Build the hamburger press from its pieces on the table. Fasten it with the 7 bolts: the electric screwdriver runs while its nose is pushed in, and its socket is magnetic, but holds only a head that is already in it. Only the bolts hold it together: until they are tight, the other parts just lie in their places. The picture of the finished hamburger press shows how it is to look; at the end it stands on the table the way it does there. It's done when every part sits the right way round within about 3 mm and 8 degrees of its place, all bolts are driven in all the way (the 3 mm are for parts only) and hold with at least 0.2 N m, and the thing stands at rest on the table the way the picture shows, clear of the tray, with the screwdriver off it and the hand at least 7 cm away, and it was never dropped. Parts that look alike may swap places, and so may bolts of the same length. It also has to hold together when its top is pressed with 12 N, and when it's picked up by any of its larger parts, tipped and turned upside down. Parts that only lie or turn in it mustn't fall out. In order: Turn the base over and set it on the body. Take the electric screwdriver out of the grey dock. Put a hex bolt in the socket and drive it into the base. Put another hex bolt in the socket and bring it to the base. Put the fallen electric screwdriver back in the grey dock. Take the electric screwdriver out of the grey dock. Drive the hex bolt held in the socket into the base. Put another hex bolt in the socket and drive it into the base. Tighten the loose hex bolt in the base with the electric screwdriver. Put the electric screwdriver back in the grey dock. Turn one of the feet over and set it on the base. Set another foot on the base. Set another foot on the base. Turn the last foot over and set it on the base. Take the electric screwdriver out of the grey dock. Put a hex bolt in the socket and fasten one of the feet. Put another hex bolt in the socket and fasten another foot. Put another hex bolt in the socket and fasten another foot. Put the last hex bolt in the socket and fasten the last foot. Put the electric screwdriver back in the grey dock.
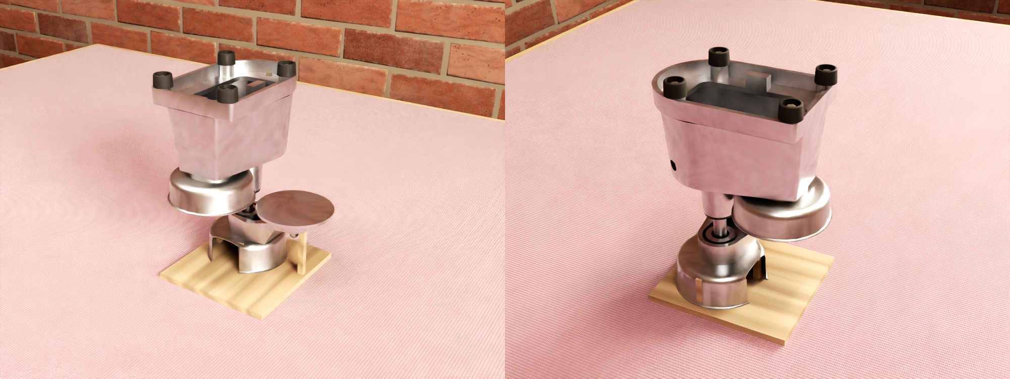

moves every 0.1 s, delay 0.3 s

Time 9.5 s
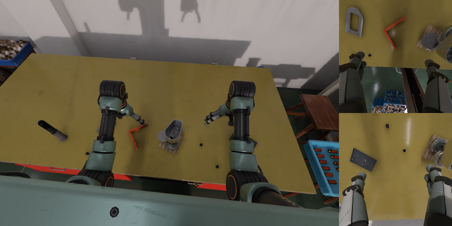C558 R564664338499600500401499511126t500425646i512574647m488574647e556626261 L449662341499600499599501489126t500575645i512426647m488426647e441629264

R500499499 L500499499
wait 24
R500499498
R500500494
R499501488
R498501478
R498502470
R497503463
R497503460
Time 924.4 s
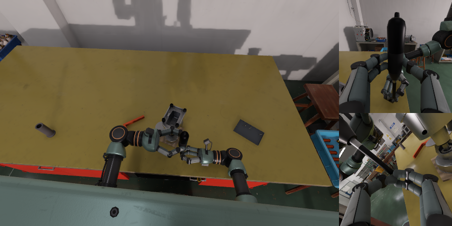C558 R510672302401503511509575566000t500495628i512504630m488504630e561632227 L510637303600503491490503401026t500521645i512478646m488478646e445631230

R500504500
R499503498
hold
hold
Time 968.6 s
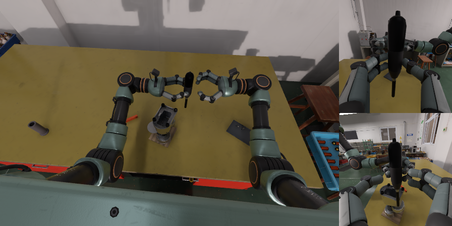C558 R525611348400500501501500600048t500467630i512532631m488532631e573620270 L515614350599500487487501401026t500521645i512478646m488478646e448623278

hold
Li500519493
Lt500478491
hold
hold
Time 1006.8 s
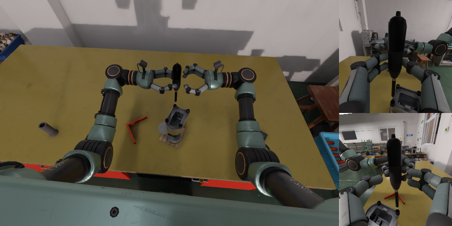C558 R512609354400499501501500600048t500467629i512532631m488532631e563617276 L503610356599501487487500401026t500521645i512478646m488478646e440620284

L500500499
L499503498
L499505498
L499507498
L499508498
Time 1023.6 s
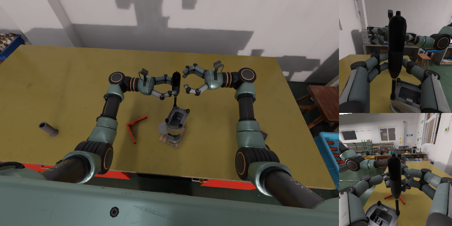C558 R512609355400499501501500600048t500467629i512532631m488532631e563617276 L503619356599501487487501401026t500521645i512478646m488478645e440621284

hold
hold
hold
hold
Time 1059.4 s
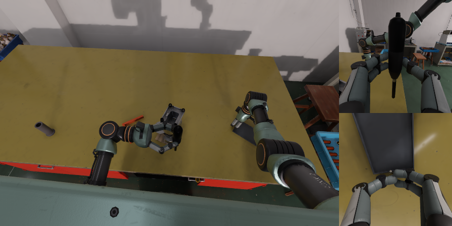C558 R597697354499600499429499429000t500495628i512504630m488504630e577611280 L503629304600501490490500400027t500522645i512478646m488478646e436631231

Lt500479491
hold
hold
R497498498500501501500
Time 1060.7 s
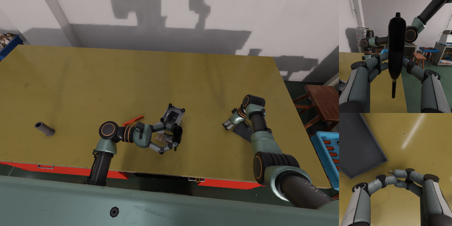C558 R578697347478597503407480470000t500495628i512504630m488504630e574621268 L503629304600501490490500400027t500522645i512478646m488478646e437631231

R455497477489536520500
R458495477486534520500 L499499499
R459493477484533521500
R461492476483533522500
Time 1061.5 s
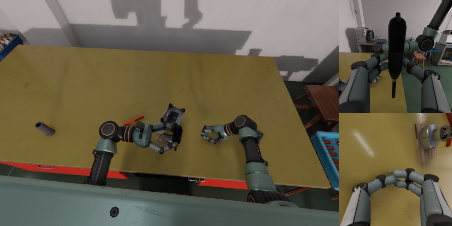C558 R543694330438577514446444562000t500495628i512504630m488504630e568631242 L503629304600501490490500400027t500522645i512478646m488478646e437631231

R469490478476527523500
R472489478475525524500
R475489479475524525500 L499498498
R478489481474522525500
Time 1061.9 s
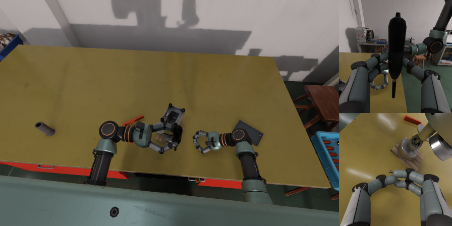C558 R528689321423560522495459591000t500495628i512504630m488504630e564632230 L503629305600501490490500400027t500522645i512478646m488478646e437631231

R480489481473521525500t500502499i500498499m500498499
R483489482473519525500
R485490481473518527500 L501500498
R487490483472517528500 L503501498
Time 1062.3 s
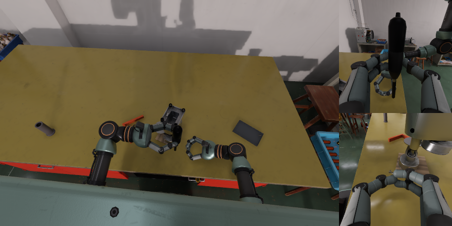C558 R517684313414540531534500594000t500495628i512504630m488504630e560631220 L503629305600501490490500400027t500522645i512478646m488478646e436631231

R490491484473515526500 L506503498
R493492485476513524500 L509505498
R495494487481510520500 L510507498
R497496491487507514500 L510509498
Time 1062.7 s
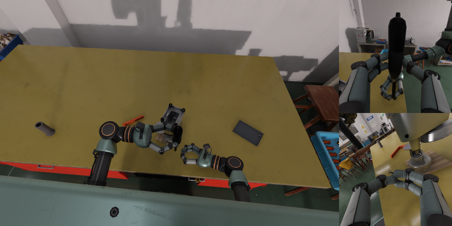C558 R511678307412521542546551573000t500495628i512504629m488504630e556630211 L503629304600501490490500400027t500522645i512478646m488478646e438631231

R498497494492504509500 L508510498
L506510498
R499499499499501501500 L503508498
L502506499
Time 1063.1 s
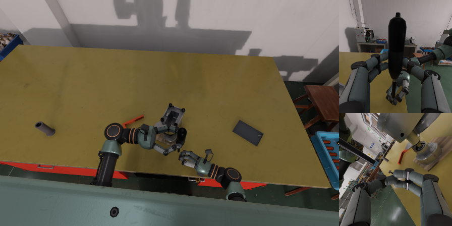C558 R510676303414510550538577551000t500495628i512504629m488504630e554629207 L507633304600500490490500400027t500522645i512478646m488478646e443631231

R500499499500500500500 L501504499
L500502499
hold
hold
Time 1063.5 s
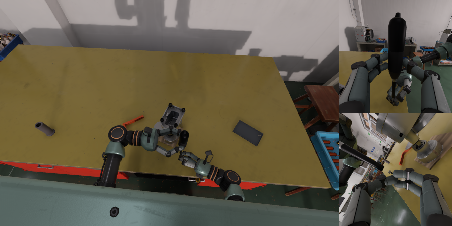C558 R509676303414509551537579549000t500495628i512504629m488504630e554628206 L509637304600501490490500400027t500522645i512478646m488478646e444631231

L500499499
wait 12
Lt500478490
hold
hold
Lt500479491
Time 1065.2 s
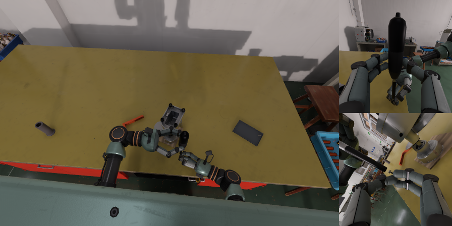C558 R509675302414509550537579549000t500495628i512504629m488504630e554628206 L509637304600501490490500400027t500522645i512478646m488478646e444631231

hold
hold
R500498499504500499500
R500496500512499496500
R500496501517499494500
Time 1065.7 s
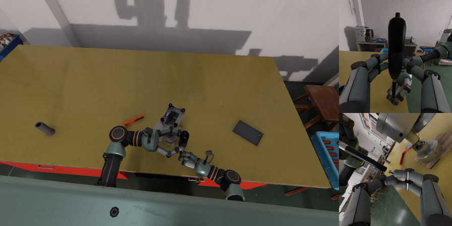C558 R509675302414509550537579549000t500495628i512504629m488504630e554628206 L509637304600501490490500400026t500521644i512478646m488478646e444631231

R500497501515499495500
R500498500510499496500
R500496500
R500495499497500502500
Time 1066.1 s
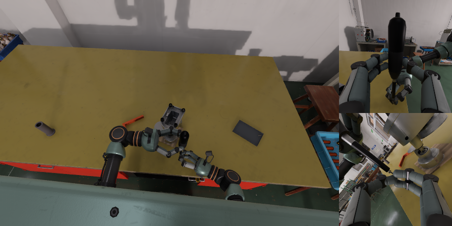C558 R509674303414505551541566563000t500495628i512504629m488504630e554629207 L509637304600501490490500400026t500521644i512478646m488478646e444631231

R499496497484501510500
R498498496479501513500
hold
hold
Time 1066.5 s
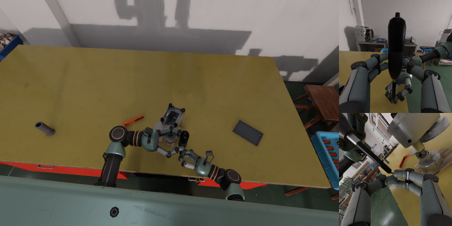C558 R509673303414504551538571560000t500495628i512504630m488504630e554629207 L509637304600501490490500400026t500521644i512478646m488478646e444631231

R500502499
R500503499
hold
hold
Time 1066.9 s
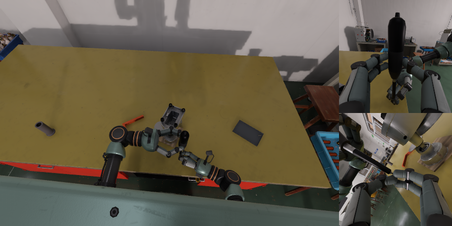C558 R509673302414504550533579551000t500495628i512504630m488504630e554629207 L509637304600501490490500400026t500521644i512478646m488478646e444631231

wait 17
R500499500507497496500
R501498502518491490500
R502497503519490490500
R501496501511494495500
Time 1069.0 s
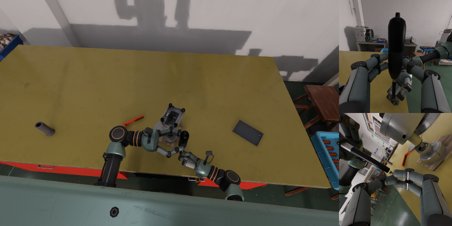C558 R509674302414504550534579552000t500495628i512504630m488504630e554629208 L509637304600501490490500400026t500521644i512478646m488478646e444631231

R500496498495499502500
R499497497480501509500 Lm500518494
R499498497479501510500
hold
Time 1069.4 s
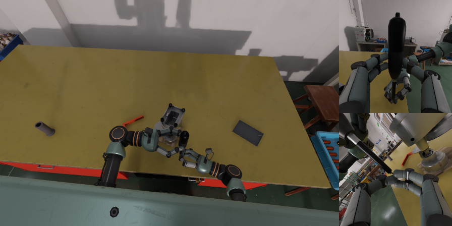C558 R509673303409504542535564569000t500495628i512504630m488504630e556630211 L509637304600501490490500400026t500521644i512478646m488478646e444631230

R499500499
R499503499501500500500 Lm500518493
R499503499
hold
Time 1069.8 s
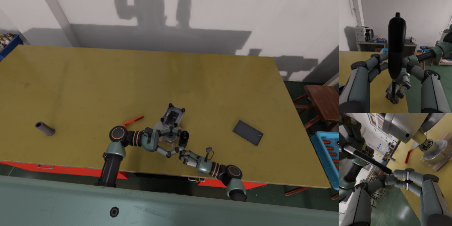C558 R509673302409504542528580553000t500495628i512504630m488504630e556630211 L509637304600501490490500400026t500521644i512478646m488478646e444631231

R500500499
hold
hold
hold
hold
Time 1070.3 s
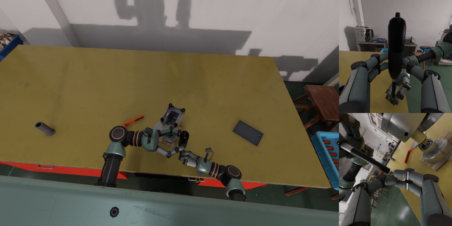C558 R509674302409504542528580554000t500495628i512504630m488504630e556630211 L509637304600501490490500400026t500521644i512478646m488478646e444631231

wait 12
R500499499502502499500
R499498500511512493500
R499497500520522487500
R500496498516518489500
R500495498505507497500
R500496499490502508500
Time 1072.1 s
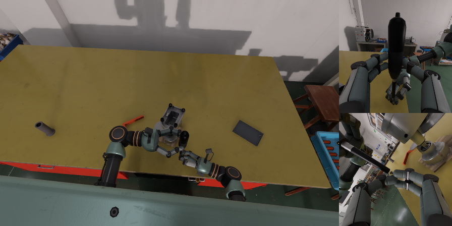C558 R509674303415505552539572558000t500495628i512504630m488504630e552628204 L509637303600501490490500400026t500521644i512478646m488478646e444631230

R499498499480501516500
R499499499485501512500i500499500
R499499499
R500501498
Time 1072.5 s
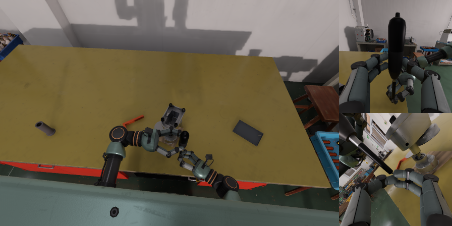C558 R509672303422505562545572552000t500495628i512504630m488504630e550626201 L509637304600501490490500400026t500521644i512478646m488478646e444631231

R500503499
R500503499i500498499
Rt500502499i500499499
hold
